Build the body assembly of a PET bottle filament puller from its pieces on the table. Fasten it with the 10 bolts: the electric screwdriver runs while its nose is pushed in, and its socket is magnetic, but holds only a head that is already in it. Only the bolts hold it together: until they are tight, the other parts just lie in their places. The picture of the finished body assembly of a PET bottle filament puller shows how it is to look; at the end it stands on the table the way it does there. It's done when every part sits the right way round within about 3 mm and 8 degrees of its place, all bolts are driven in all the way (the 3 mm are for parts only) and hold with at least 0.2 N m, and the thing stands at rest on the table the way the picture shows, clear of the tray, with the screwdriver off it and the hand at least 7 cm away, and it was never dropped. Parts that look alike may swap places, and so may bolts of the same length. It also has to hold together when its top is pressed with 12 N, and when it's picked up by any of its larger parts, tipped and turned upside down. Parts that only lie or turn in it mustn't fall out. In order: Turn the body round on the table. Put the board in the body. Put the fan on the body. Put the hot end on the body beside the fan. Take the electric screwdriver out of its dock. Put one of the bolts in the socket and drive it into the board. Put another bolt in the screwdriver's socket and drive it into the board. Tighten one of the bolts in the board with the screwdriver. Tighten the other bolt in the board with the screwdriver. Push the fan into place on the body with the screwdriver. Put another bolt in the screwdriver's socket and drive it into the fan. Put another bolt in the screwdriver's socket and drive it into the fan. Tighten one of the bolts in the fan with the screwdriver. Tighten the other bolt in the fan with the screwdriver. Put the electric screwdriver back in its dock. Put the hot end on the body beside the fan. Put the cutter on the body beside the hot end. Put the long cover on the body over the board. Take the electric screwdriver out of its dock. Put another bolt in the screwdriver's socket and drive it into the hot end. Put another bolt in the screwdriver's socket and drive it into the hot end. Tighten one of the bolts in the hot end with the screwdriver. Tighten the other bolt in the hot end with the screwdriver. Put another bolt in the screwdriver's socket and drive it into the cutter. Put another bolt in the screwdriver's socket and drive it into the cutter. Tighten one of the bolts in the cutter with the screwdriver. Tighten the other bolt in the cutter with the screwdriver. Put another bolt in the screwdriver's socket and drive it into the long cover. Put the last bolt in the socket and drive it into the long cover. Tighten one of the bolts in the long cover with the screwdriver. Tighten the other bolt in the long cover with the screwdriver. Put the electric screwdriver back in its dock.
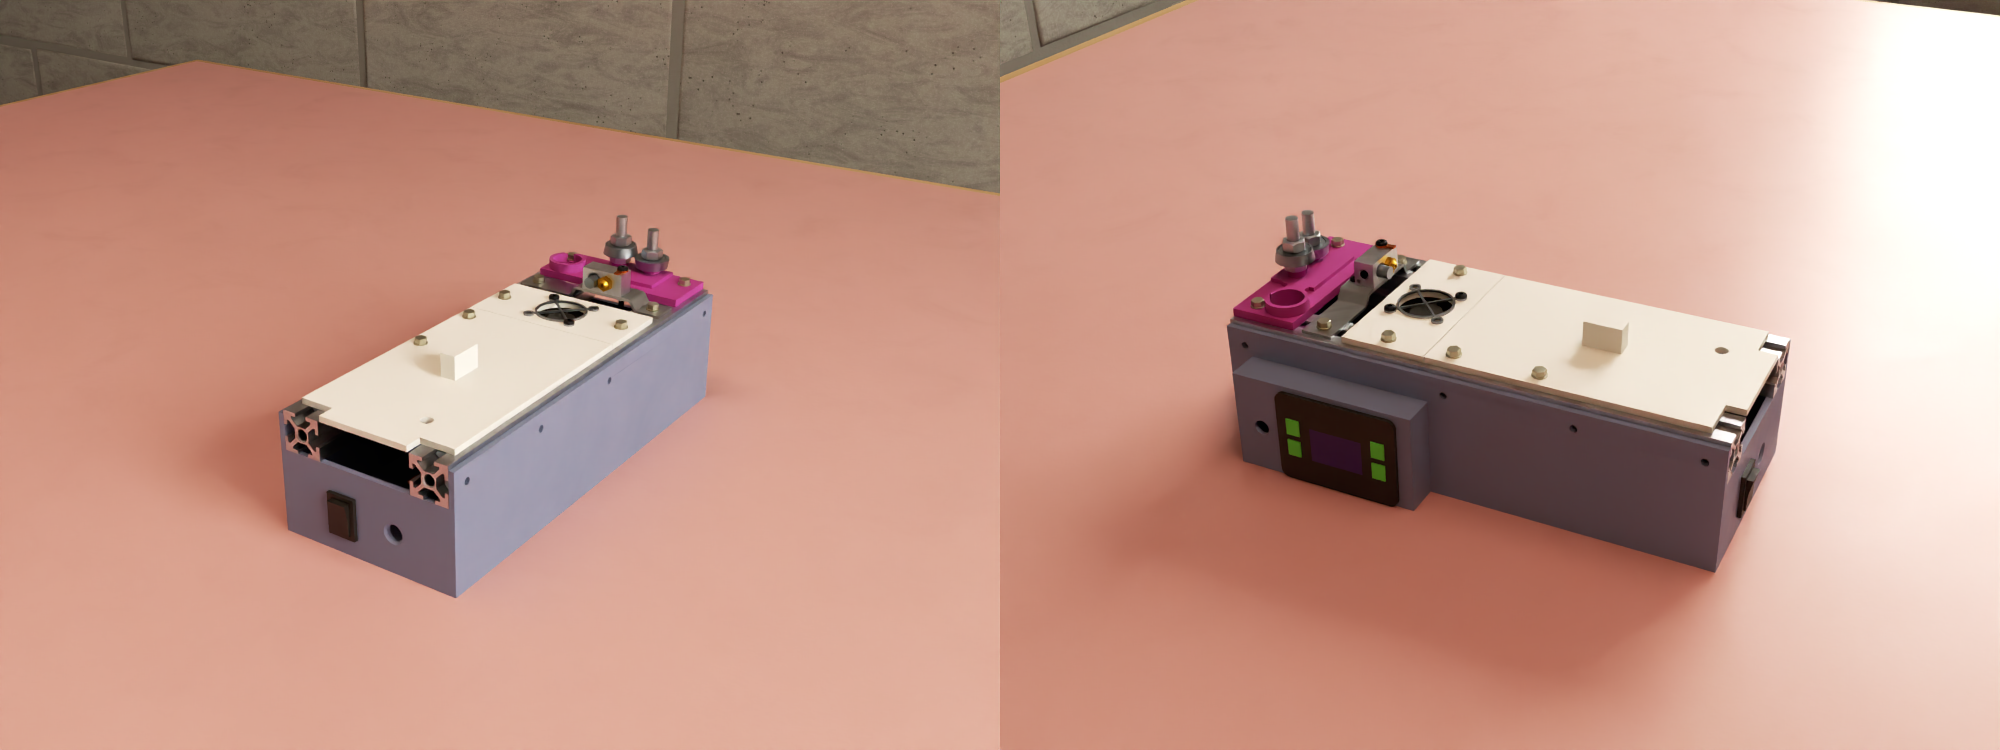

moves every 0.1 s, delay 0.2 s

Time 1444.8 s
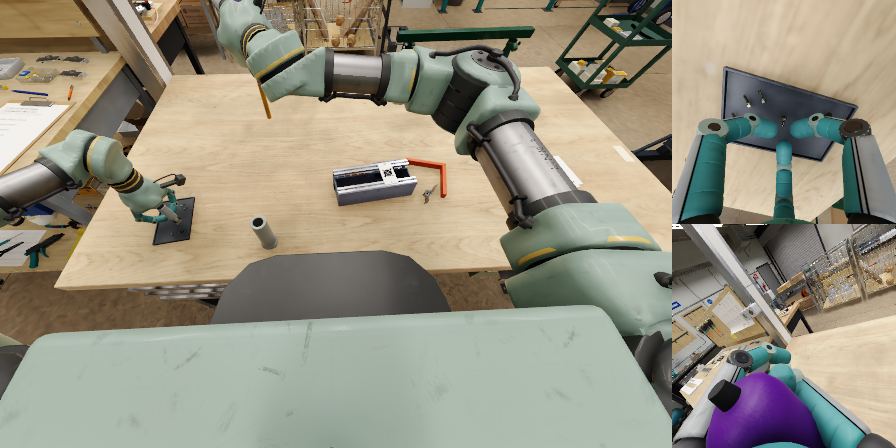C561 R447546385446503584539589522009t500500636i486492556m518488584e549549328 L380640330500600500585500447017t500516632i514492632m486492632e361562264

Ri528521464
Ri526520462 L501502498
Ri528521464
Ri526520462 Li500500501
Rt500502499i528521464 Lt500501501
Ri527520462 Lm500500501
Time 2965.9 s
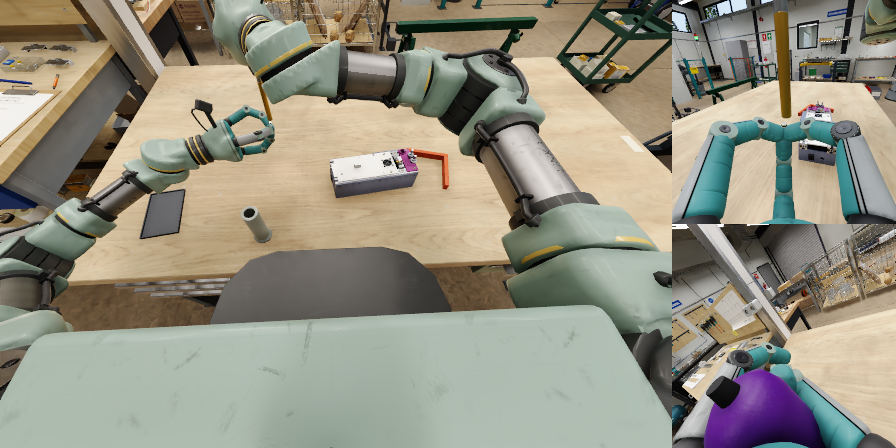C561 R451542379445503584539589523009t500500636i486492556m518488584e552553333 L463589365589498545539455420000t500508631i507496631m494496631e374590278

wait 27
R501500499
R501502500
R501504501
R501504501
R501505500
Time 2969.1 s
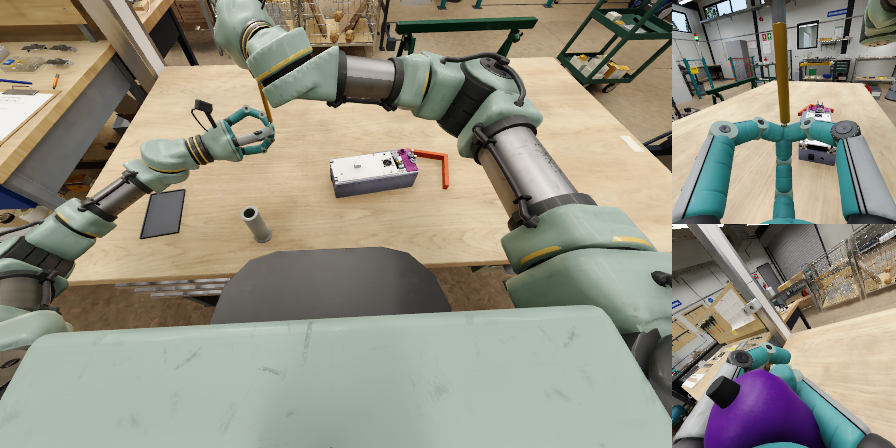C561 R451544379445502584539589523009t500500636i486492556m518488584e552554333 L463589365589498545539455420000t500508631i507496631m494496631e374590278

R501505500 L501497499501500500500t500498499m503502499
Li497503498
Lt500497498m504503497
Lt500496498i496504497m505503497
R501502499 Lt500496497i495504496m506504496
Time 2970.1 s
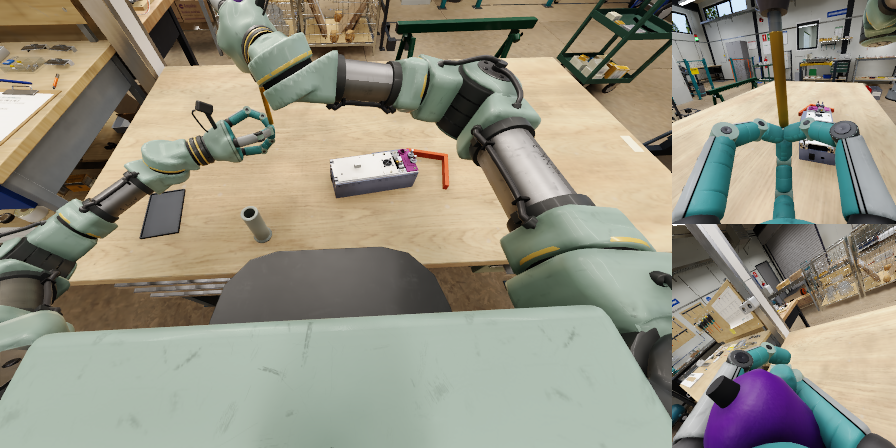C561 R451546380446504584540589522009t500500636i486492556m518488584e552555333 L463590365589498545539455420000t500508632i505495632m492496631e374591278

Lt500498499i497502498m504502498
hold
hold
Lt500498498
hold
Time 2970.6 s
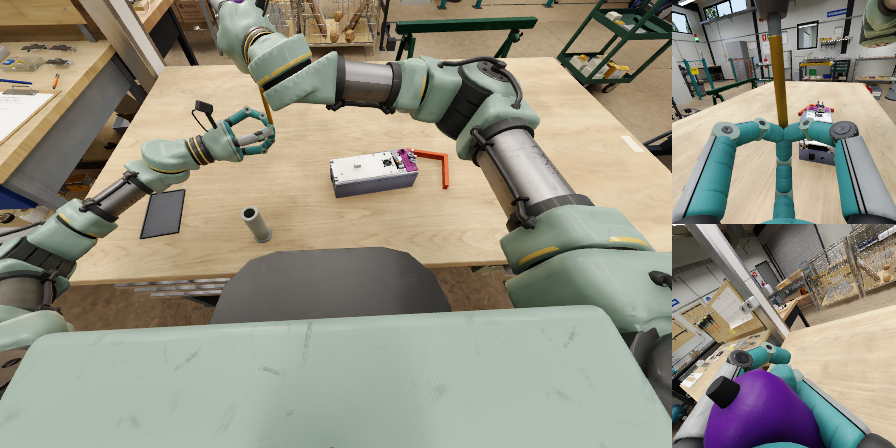C561 R451546380446504584540589522009t500500636i486492556m518488584e552555333 L463589365589498545539455420000t500507632i505496632m492495632e374591278

hold
Re501500500
hold
R501501498
hold
hold
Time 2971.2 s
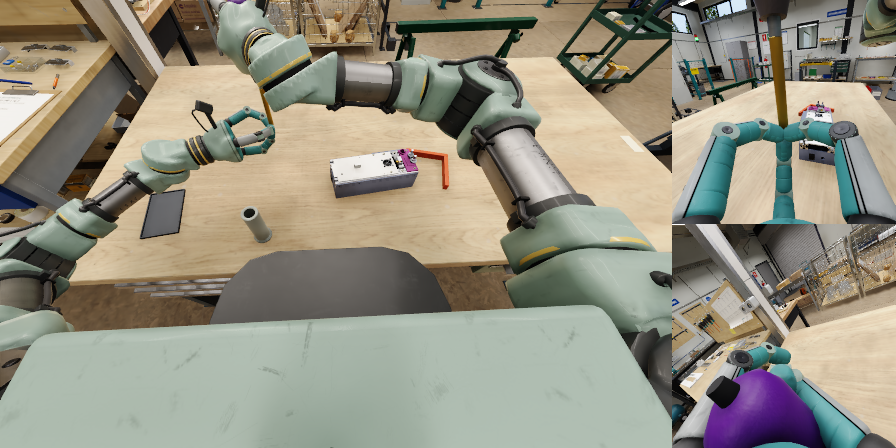C561 R451546380446504584540589522009t500500636i486492556m518488584e552555333 L463589365589498545539455420000t500507632i505496632m492495632e374591278

hold
hold
hold
hold
hold
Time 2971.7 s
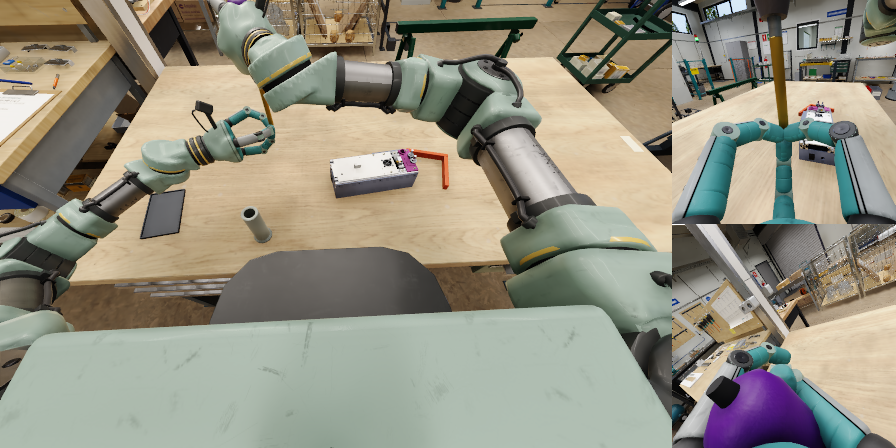C561 R451546380446504584540589522009t500500636i486492556m518488584e552555333 L463590365589498545539455420000t500507632i505496632m492495632e374591278

hold
hold
hold
hold
hold
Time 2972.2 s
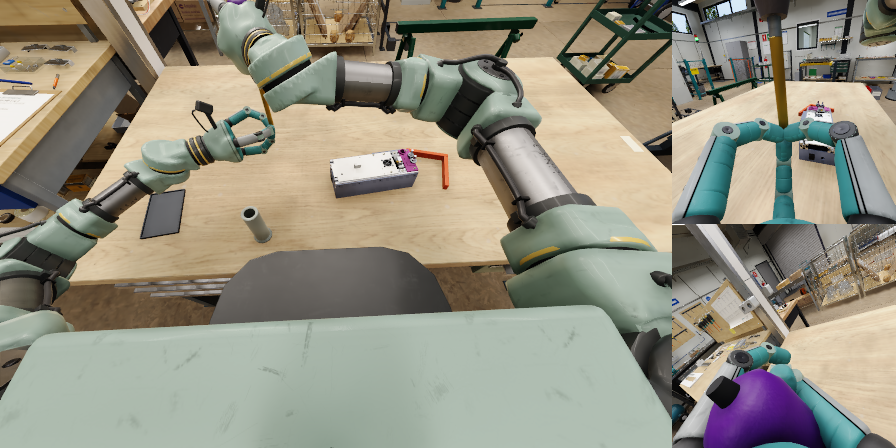C561 R451546380446504584540589522009t500500636i486492556m518488584e552555333 L463590365589498545539455420000t500507632i505496632m492495632e374591278

hold
R501499499
R502498498
R502497498
R502497497
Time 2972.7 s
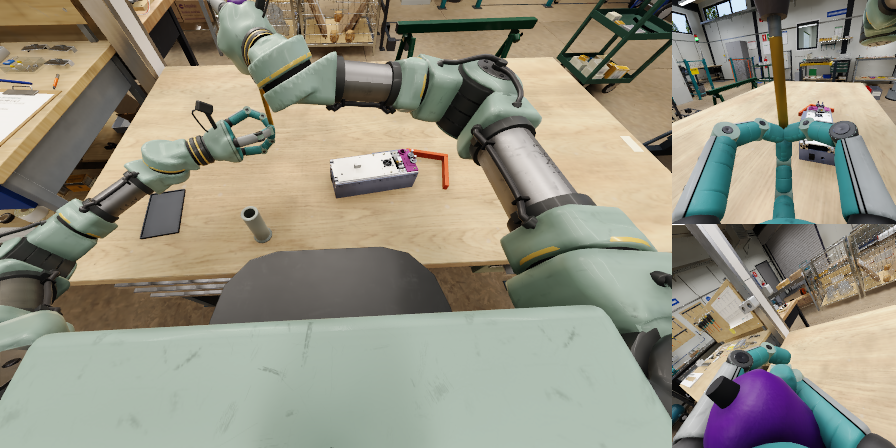C561 R451546380446504584540589522009t500500636i486492556m518488584e552554333 L463590365589498545539455420000t500507632i505496632m492495632e374591278

hold
hold
hold
hold
hold
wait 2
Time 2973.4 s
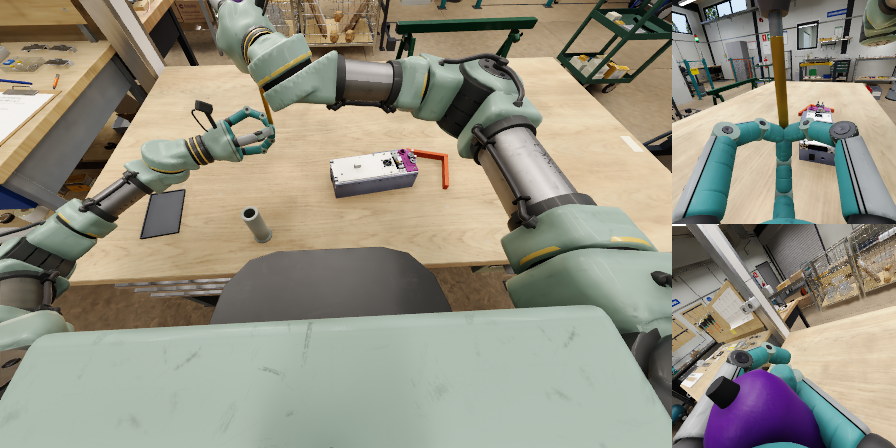C561 R451546380446503584540589522009t500500636i486492556m518488584e552554333 L463589365589498545539455420000t500507632i505496632m492495632e374591278

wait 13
Li498501498
Lt500499499i499501498m503502499
Li500501499
Lt500500499i500500499
Lm502501500
hold
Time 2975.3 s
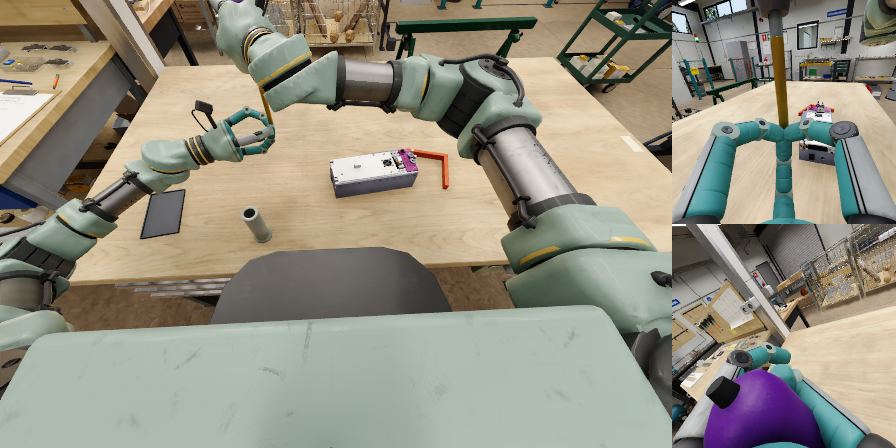C561 R451546380446503584540589522009t500500636i486492556m518488584e552554333 L463589365589498545539455420000t500507632i506496632m492495632e374591278

Li501500500
hold
hold
Lt500499500m501501500
Lt500499500
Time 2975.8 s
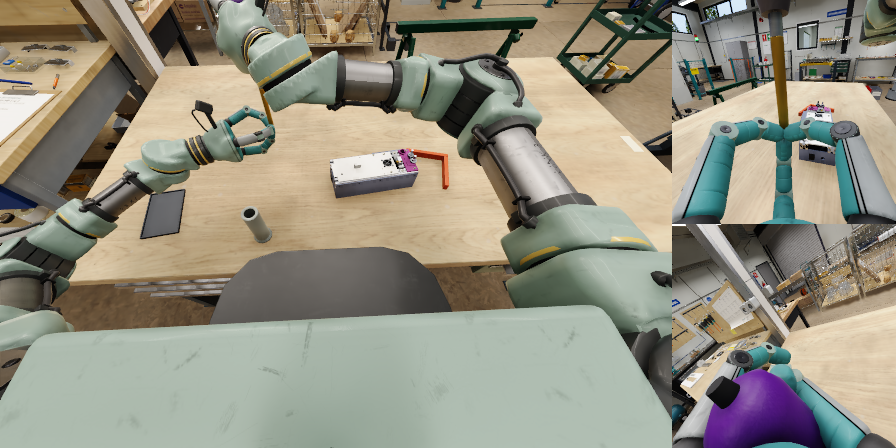C561 R451546380446503584540589522009t500500636i486492556m518488584e552554333 L463589365589498545539455420001t500508632i507496632m492495632e374591278

R502498499 Lt500500499
R502496499
R502493499
R501490498
R501487498 Lt500499500
R501485498
R501485499
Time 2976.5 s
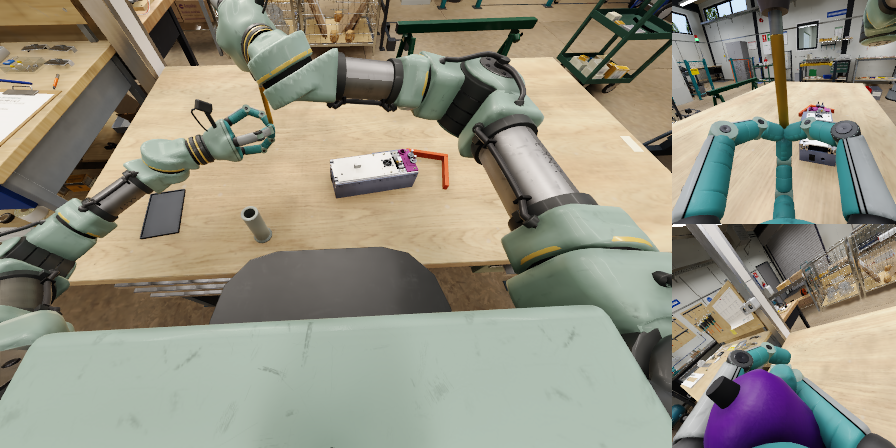C561 R451545380446503584539589522009t500500636i486492556m518488584e552554333 L463589365589498545539455420001t500509632i507496632m492496632e374591278

R501489499
hold
R501500498
L501498499
hold
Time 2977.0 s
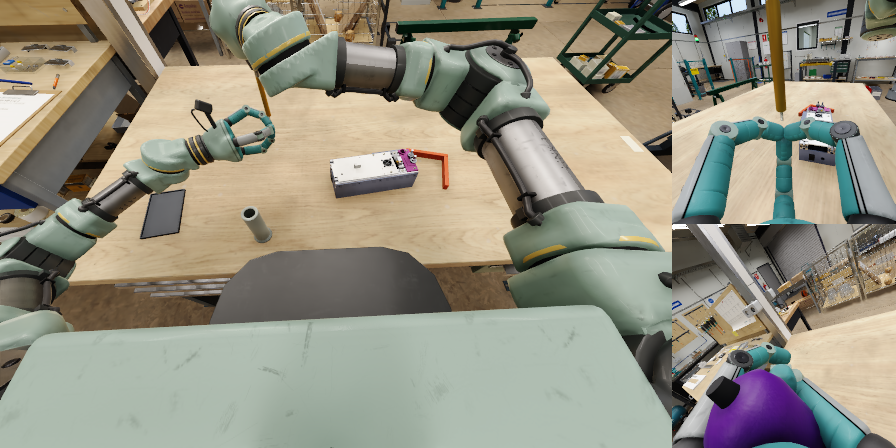C561 R451540380446503584539589523009t500500636i486492556m518488584e552551333 L463589365589498545539455420001t500508633i507496632m492496632e374591278

hold
hold
hold
hold
hold
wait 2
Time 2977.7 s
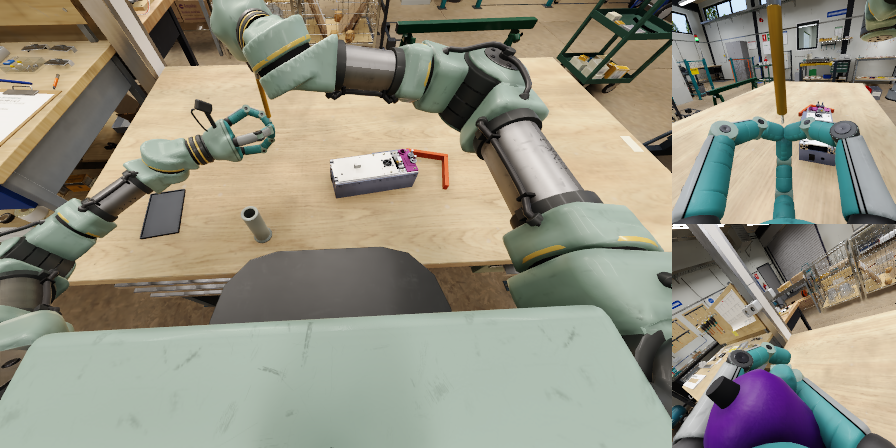C561 R451541380445502584539589523009t500500636i486492556m518488584e552551333 L463589365589498545539455420001t500508633i507496632m492496632e374591278

R502497499
R502495499
R502492500
R502492500
hold
hold
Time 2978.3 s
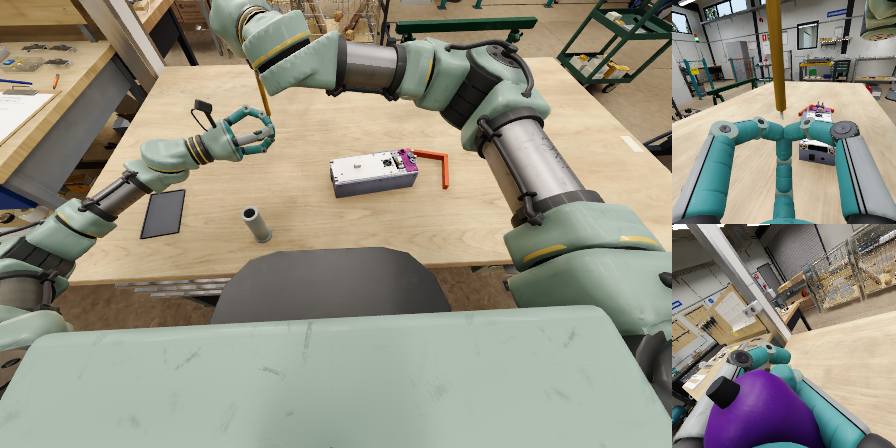C561 R451540380446502584539589523009t500500636i486492556m518488584e552550333 L463589365589498545539455420001t500508633i507496632m492496632e374591278

R501498498
hold
hold
hold
hold
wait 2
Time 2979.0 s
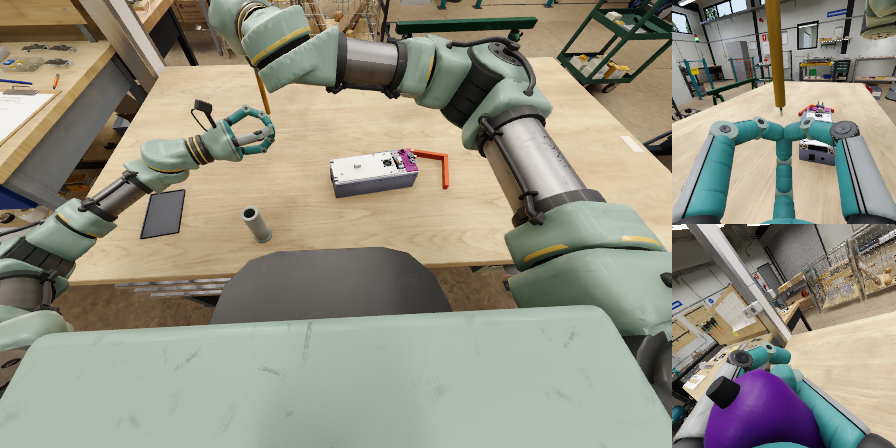C561 R451539380445502584539589523009t500500636i486492556m518488584e552550333 L463589365589498545539455420001t500508633i507496632m492496632e374591278

hold
hold
hold
hold
hold
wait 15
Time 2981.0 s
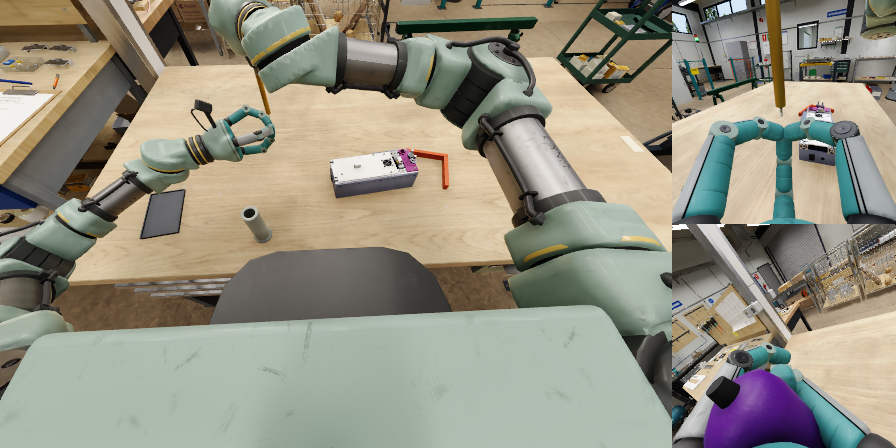C561 R451539380445502584539589523009t500500636i486492556m518488584e552550333 L463589365589498545539455420001t500508633i507496632m492496632e374591278

hold
hold
hold
hold
hold
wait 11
